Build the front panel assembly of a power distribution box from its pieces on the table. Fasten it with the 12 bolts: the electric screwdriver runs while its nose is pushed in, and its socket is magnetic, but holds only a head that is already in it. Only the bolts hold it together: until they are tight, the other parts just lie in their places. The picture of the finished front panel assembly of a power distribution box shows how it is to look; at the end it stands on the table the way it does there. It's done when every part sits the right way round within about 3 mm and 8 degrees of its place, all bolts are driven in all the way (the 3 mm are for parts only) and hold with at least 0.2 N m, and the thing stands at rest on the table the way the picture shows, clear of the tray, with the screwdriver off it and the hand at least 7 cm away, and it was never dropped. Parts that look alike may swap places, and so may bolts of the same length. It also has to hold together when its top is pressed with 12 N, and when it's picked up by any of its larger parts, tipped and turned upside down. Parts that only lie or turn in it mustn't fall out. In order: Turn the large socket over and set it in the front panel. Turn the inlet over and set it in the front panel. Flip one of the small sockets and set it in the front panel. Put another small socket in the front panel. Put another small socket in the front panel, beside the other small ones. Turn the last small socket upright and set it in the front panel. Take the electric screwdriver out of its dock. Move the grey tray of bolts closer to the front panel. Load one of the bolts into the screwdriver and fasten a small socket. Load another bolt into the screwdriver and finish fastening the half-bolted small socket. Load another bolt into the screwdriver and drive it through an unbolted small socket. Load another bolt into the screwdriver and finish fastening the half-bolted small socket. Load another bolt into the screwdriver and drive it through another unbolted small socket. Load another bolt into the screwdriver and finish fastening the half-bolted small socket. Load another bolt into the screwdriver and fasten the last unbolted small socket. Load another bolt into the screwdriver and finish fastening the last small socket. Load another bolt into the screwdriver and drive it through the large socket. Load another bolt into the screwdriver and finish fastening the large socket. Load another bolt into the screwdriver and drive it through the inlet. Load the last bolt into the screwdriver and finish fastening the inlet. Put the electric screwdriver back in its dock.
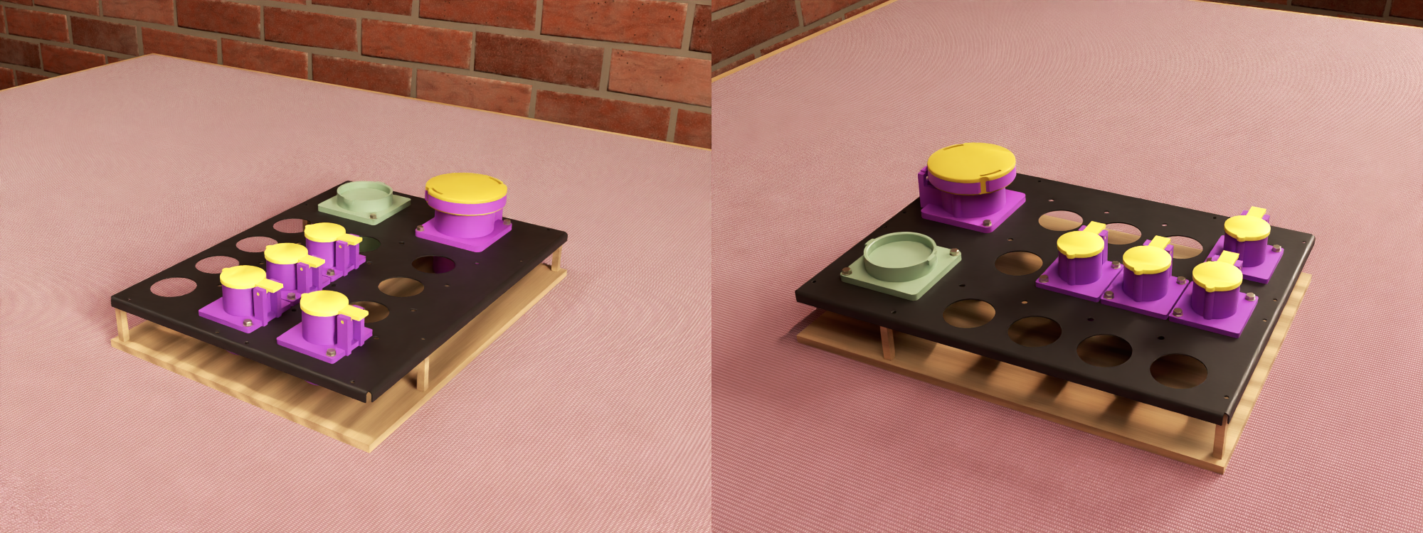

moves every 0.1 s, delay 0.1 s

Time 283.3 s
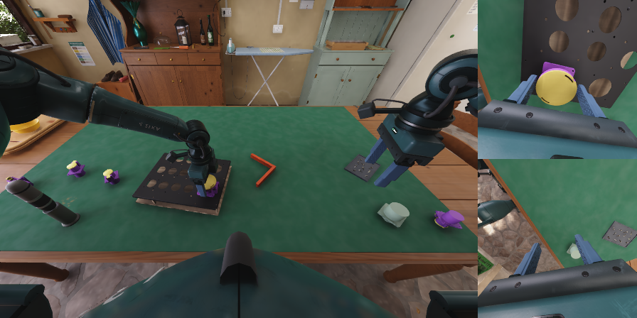C544 R579576317500600499528501596067e626535261 L469617339500600501517499599078e413520309 E500544

L500499499
L500496500
L500492500e493502498
L499485500
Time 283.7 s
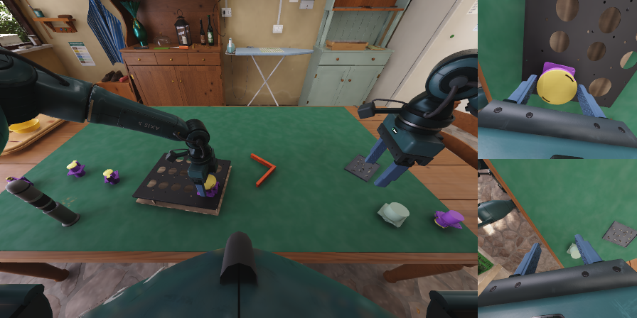C544 R579576317500600499528501596067e626535261 L469616339500600501517499599078e413520308 E500544

L499480500
L500474501
L501473500
L501478500
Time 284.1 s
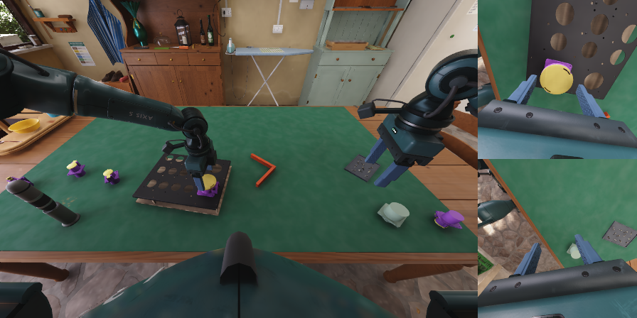C544 R579576317500600499528501596067e626535261 L469606339500600501517499599078e410516306 E500544

L501485499
L500493500
hold
hold
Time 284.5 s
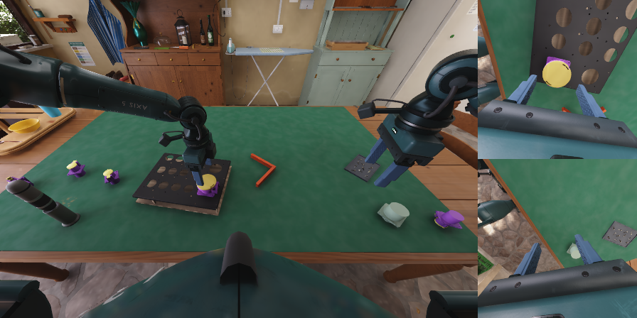C544 R579576317500600499528501596067e626535261 L469602339500600501517499599078e409515305 E500544

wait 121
R501501500
R504503500499501499500
R510508501498503498500
R517513502498506497500
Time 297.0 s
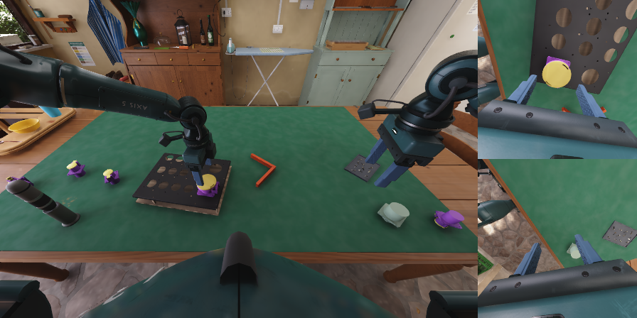C544 R580577317501600498529501596067e627536261 L469602339500600501517499599078e409515305 E500544

R525519502497508495500
R532524503496509493500
R538529504495511492500
R542533504495513491500
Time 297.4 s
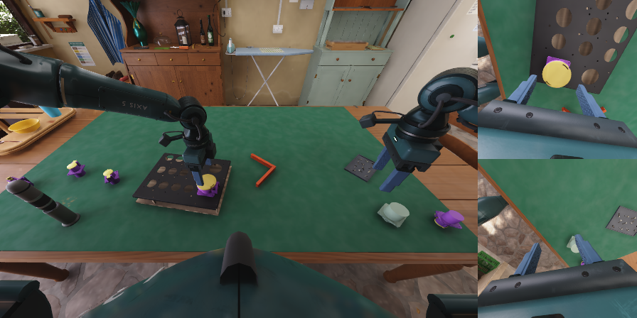C544 R592585318509599493540503591067e627538259 L469602339500600501517499599078e409515305 E500544

R543535504495513490500
R543535504495513490500
R540533504496512490500
R535531502497510492500
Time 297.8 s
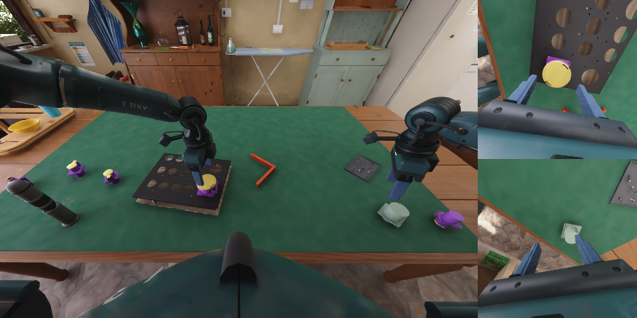C544 R610600319519596482558504582067e627541260 L469602339500600501517499599078e409515305 E500544

R528527500498507493500
R521521500499505495500
R515515501500503497500
R509510500500502498500
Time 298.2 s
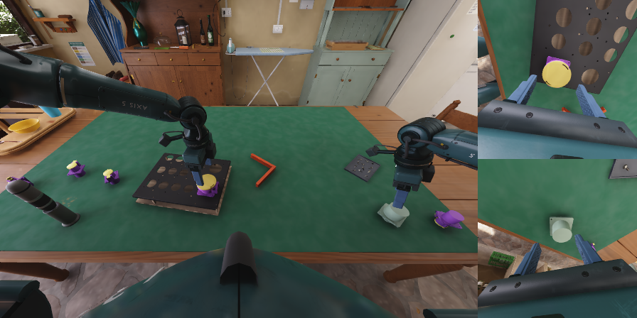C544 R621610319526594477566501575067e626543262 L469602339500600501517499599078e409515305 E500544

R504506499
hold
hold
hold
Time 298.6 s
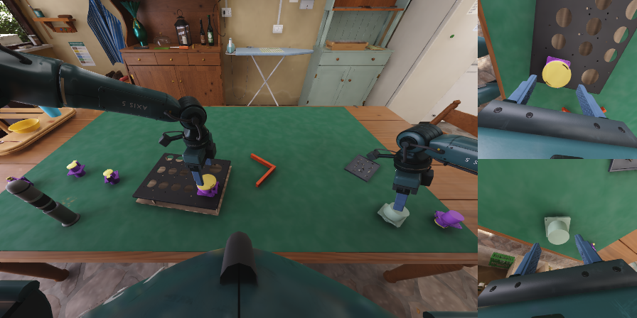C544 R622612319527593476567500575067e626544262 L469602339500600501517499599078e409515305 E500544

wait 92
R500501500
R501504500
R502508498
R504513496500499501500e501499498
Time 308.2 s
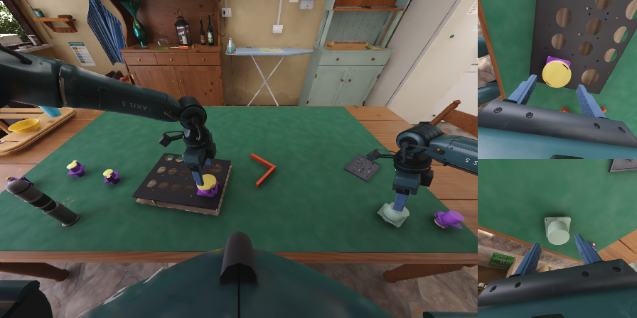C544 R623613319527593477567500575067e626544262 L469602339500600501517499599078e409515305 E500544

R506518495
R507521495501499501500
R507522495
R506518496500499501500
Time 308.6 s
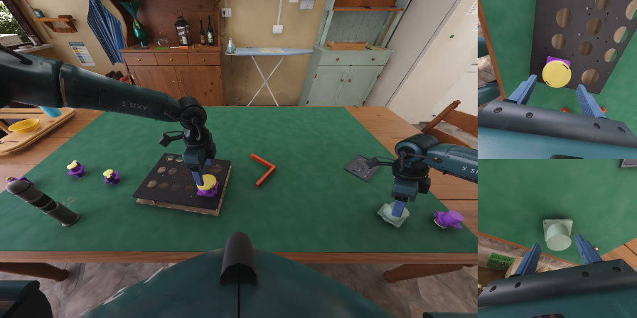C544 R625621317526594477566500575067e627545260 L469602339500600501517499599078e409515305 E500544

R504514498
R503509499
R502505499
hold
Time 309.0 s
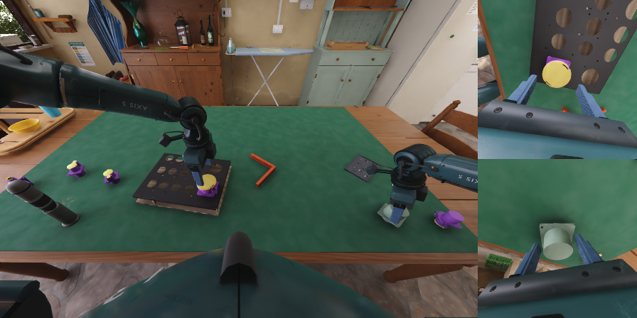C544 R627627316525594477565501576067e627546261 L469602339500600501517499599078e409515305 E500544

R500500500
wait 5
R500500500500500500460
R500500500500500500460
R500500500500500500460
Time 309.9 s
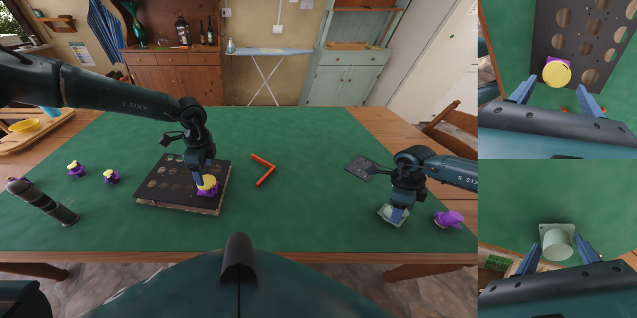C544 R627627316525594477565501576057e627546261 L469602339500600501517499599078e409515305 E500544

R500500500500500500460
R500500500500500500490
R500500500500500500490
R500500500500500500490
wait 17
L500500500500500500504
R500499500 L500500500500499499500
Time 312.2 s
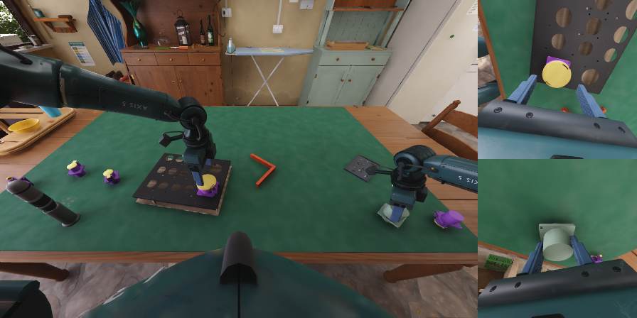C544 R627627316525594477565501576050e627546261 L469602339500600501517499599078e409515305 E500544

R500497500 L501499500500498498497
R498494500500500501500 L501498499499496497500
R495492500500499502500 L501498497499494496500
R489491501500498504500 L501497497499491494500
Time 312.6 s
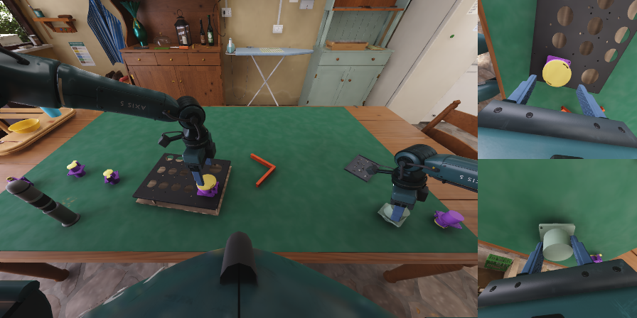C544 R626625316524594477565501576050e627545260 L469601339503600500513499599079e407515304 E500544

R483490502500498507500 L502496497499489492500
R477489502501497510500 L502496496498487490500
R471487502501496512500 L503495495496486488500
R464486502501494515500 L504494494495483486500
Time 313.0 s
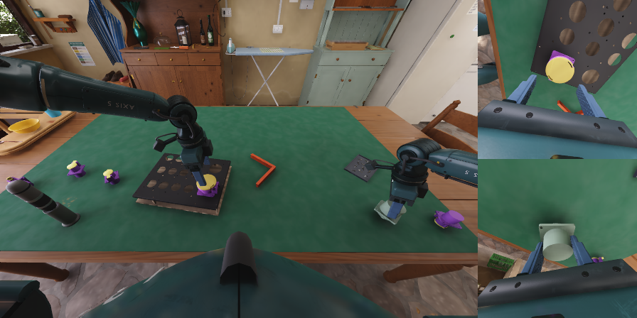C544 R618621317514597479561508579050e627544259 L470600337516599500496501600079e400517301 E500544

R460484502502493517500 L504493495494481485500
R454485501503493520500 L505492495493480484500
R449485502503492522500 L505491494492479483500
R445486503504492524500 L505491494491479483500
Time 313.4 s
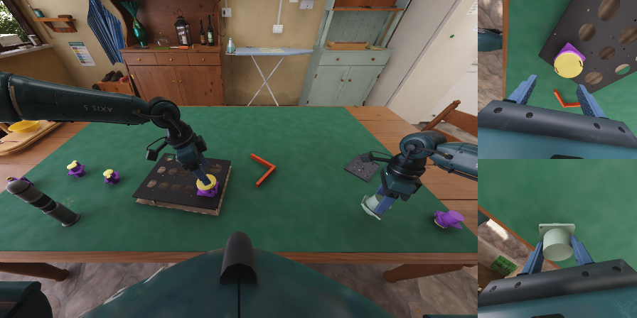C544 R601615318491598483550519585050e628544257 L472597335538593498470514594079e390521296 E500544

R442486504505491525500e499498503 L505491494489480483500
R440487504507492525500 L505490494488481483500
R439487505508492525500 L505490493487482483500
R439487504509492525500 L504491493485482483500
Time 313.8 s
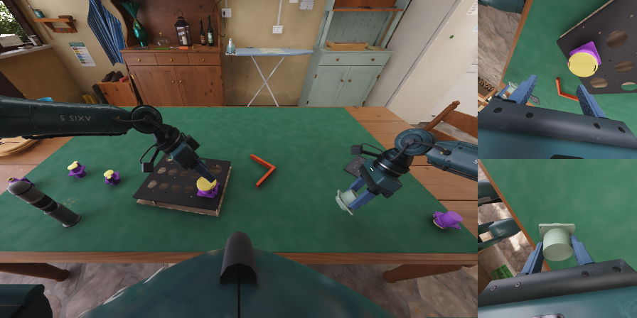C544 R576611320460591488530526592050e627545259 L474594333560580498451538578079e382528290 E500544

R439486503510493524500 L503490493484483483500
R441485503511494524500 L503489493484485483500
R441484504512494524500e497506510 L503489493483486483500
R442485504513495524500 L504490494482487484500e490517488
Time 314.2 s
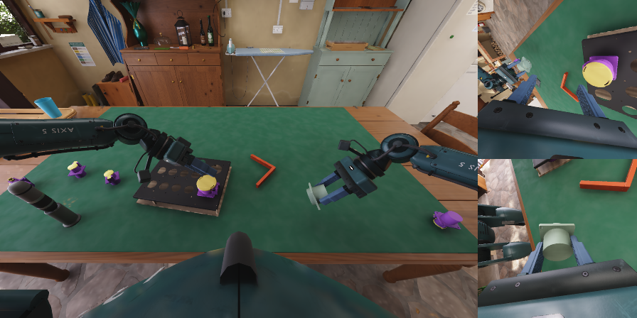C544 R551604321432573495512519597050e626548262 L475589330578563498448567553079e376535284 E500544

R442485504513496524500 L505490494481488484500
R443485503514497523500 L507490494483490485500
R445485504514498522500 L508494495484491486500
R449485504514499521500 L509494496486493488500
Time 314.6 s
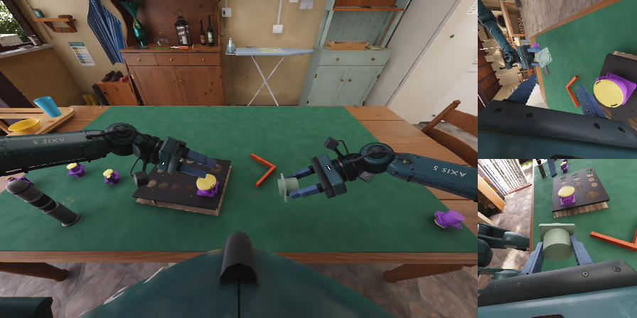C544 R526597323412547502503501600050e623553268 L477584327590543498459588525079e373540280 E500544

R454487503513500519500 L508495497488494490500
R460488503511500516500 L508496498490495492500
R465489503510500514500 L508498498492497493500
R472490503508500511500 L508499498494498495500
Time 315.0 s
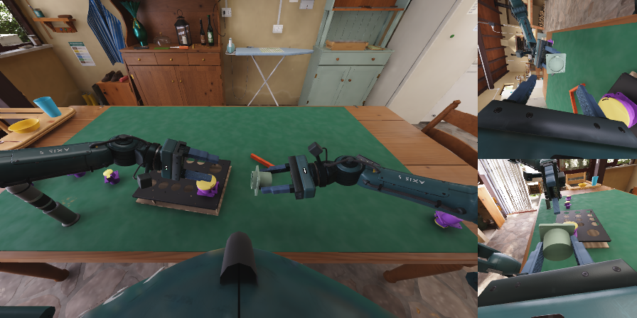C544 R508591325403522507503485599050e617564274 L481582326595530500470595506079e373544280 E500544

R477492502507501509500 L508500498496499497500
R483494502505501507500 L507500499498499498500
R488496501503501505500 L506501500
R493498500502500503500 L504501500
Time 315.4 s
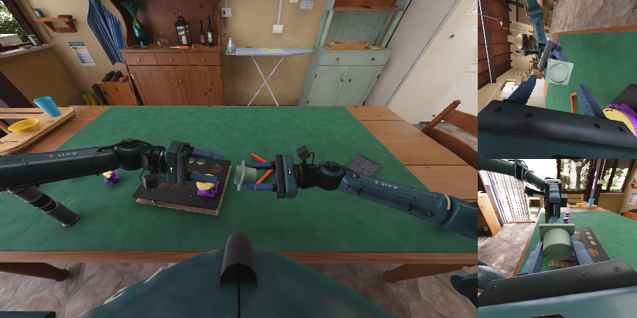C544 R499588326401509509507476597050e613572275 L484582326597526500474597500079e374546281 E500544

hold
R500500500
hold
hold
hold
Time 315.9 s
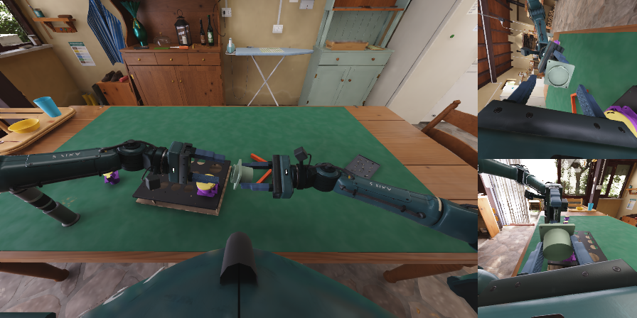C544 R498588325401508509507475597050e612573276 L484582326597526500474597501079e374546281 E500544

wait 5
L503501500
L507503499
L514505499
L520507499
L521507500
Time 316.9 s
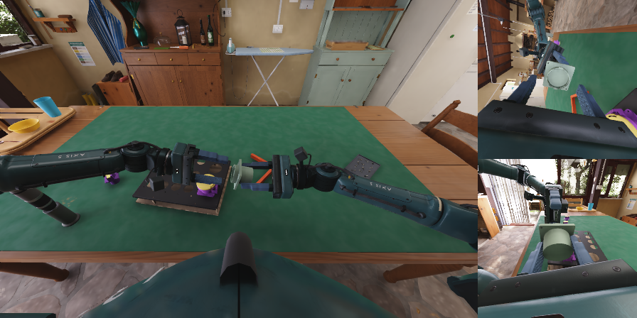C544 R498588325401508509507475597050e612573276 L489584325597526500474597501079e377548285 E500544

L518507501500500501500
L513504501
L508502501
L503501501
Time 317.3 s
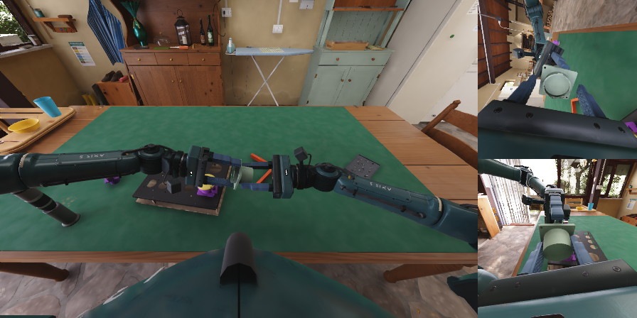C544 R498588325401508509507475597050e612573275 L495586325596526499474596501079e380549289 E500544

hold
L500500500500500500460
L500500500500500500460
L500500500500500500460
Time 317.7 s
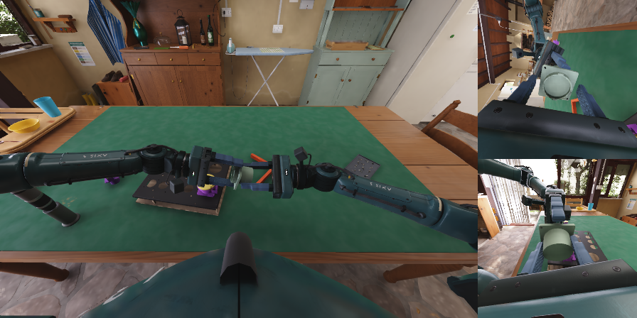C544 R498588325401508509507475597050e612573275 L496586326596526500474596501071e381549289 E500544

L500500500500500500460
L500500500500500500490
L500500500500500500490
L500500500500500500490
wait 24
R500500500500500500517
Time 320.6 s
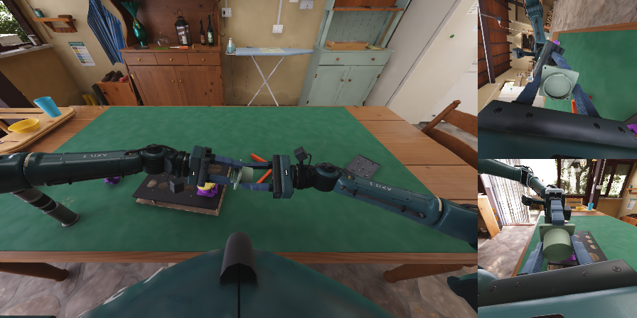C544 R498588325401508509507475597050e612573276 L496586326596526500474596501063e381549289 E500544

hold
R500500500
hold
R501500500
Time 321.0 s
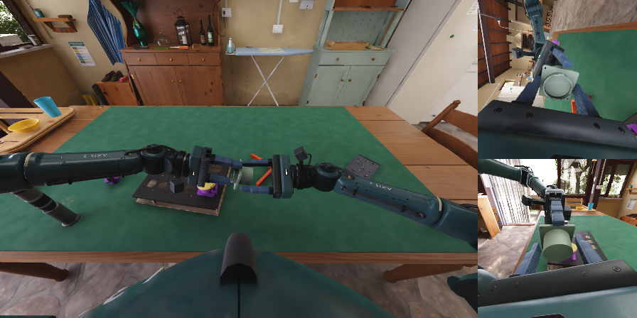C544 R498588325401508509507475597067e612573276 L496586326596527500473596500063e381549290 E500544

R502500500 L499499499
R504500500 L498499499
R506500499 L496499500
R509499499 L495498501
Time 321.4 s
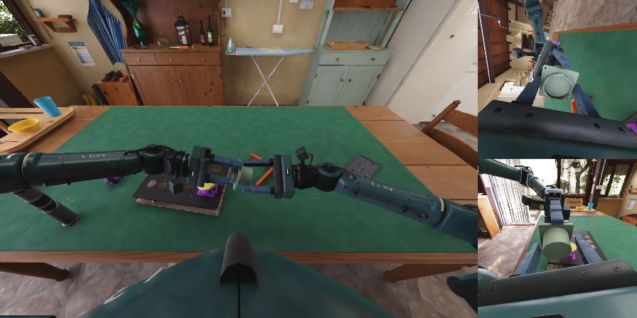C544 R499588325401508509507475597067e613572274 L495586325596527500473596500063e380549289 E500544

R512498498500500499500 L495498501502501500500
R516498498500500497500 L494499502503501502500
R520498499500500494500 L493500503505501504500
R524498499499500491500 L492501505507502505500
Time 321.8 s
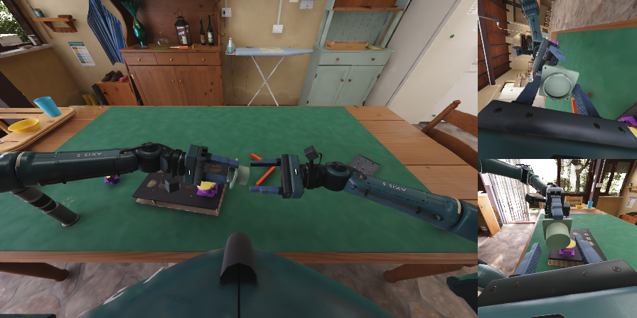C544 R506587325401512509506475597067e617568271 L493586326596529500471595505063e379547288 E500544

R528497498499500488500 L491503507510503506500e500486501
R532497498499500485500 L491504509512503508500
R534496497498500483500 L492504511514504510500
R536497496497500480500 L492506512515506512500
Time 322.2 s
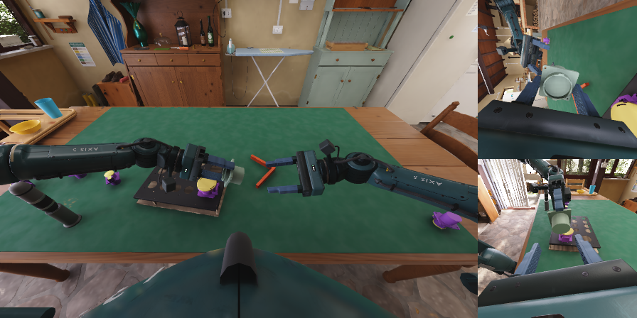C544 R517588324405529509502476597067e622559268 L489589329592538501462591520063e379544289 E500544

R539496495498499477500 L492506514517507514500
R542496495498499475500 L493508515519508515500
R544495495497500473500 L493509516520509516500
R545494496497500472500 L493509516520511517500
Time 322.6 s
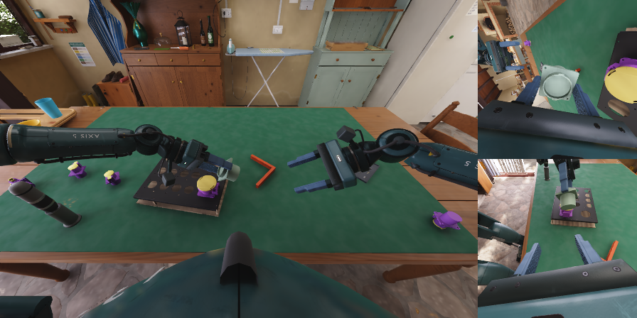C544 R537585321423564507493481598067e627546260 L486592336581558504448569550063e384534293 E500544

R545493495498500471500 L493508516520512517500
R546493495497500471500 L493509517519513517500
R545492495497500472500 L493509517517514518500
R543492496497499474500 L493508517516515518500
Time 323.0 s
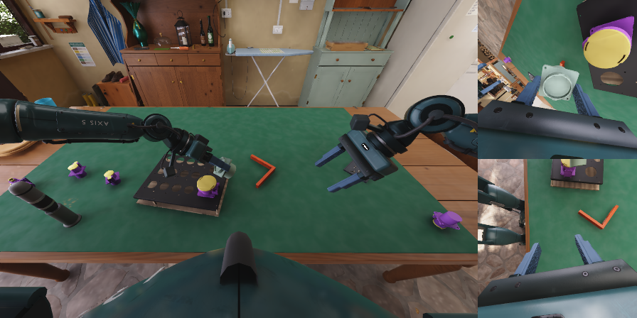C544 R556582319455589505488489599067e628541258 L483596343566575508446539575063e391525298 E500544

R539493496498499476500 L492508517515516518500
R533493497498499479500 L492508516514516518500
R528494497498499482500 L492507517513517518500e525484509
R525495498498500485500e498496505 L491507517512518519500e524489508
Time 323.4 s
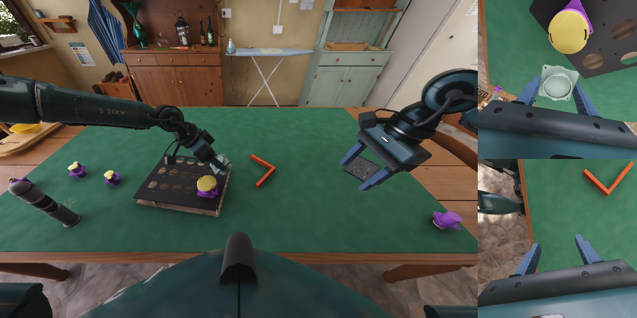C544 R571579318484599502485496599067e627539260 L480599350546588512461508592063e401518302 E500544

R521496498498500488500 L491506517511518519500e520498509
R515495499499499491500 L492506516509518518500
R510498499499499493500 L491508514508517518500
R507499499499500495500 L492510513507516517500
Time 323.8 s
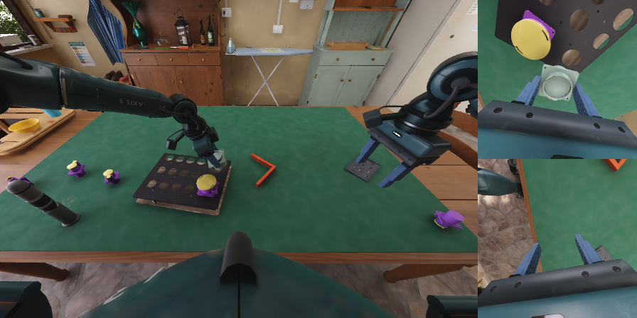C544 R578576317498600500484500599067e627537261 L476601357525596516487487598063e409516306 E500544

L493511512505514514500e514508508
L494512511504512512500
L494512509503510510500e510510507
L496510506502509509500
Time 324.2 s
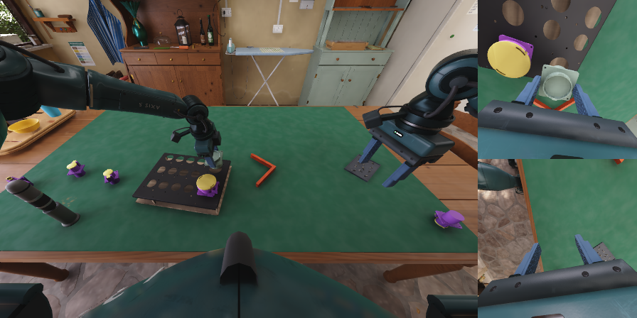C544 R579576317501600499485501599067e626536261 L474606361510598519508481598063e415519309 E500544

L498509504502506507500
L499509503501504504500
L499508502500503502500
L499507501e499509502
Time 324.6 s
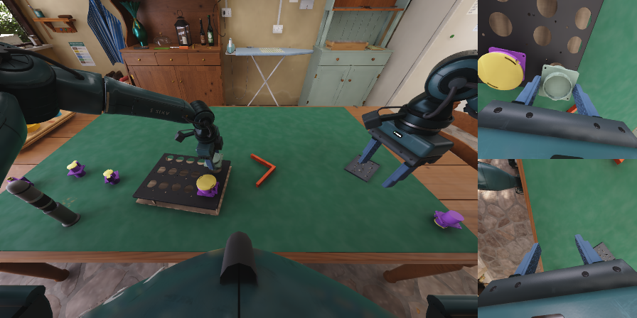C544 R579576317500600499485501599067e626537261 L473610363504598519517480597063e418522310 E500544

L500505500e497510501
L500504500
hold
hold
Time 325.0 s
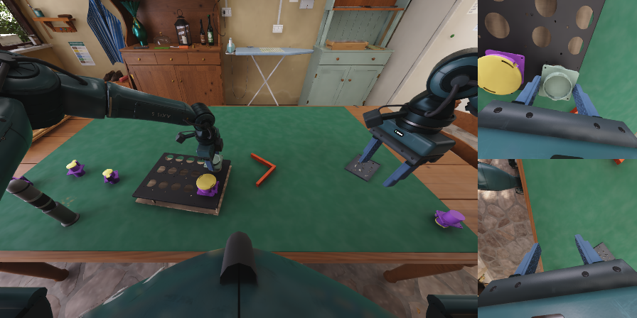C544 R579575317500600499485501599067e626536261 L473611363504598519517480597063e417524311 E500544

hold
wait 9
L500502500
L500505500500500501500
L500506499
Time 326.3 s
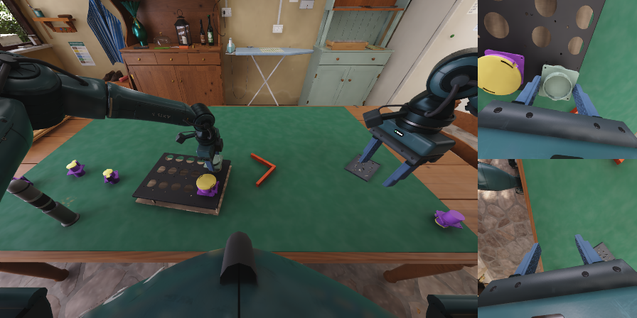C544 R579575317500600499485501599067e626536262 L473612363504598519517480597063e418524311 E500544

L500504499
L500502499
L500502498
L500502498
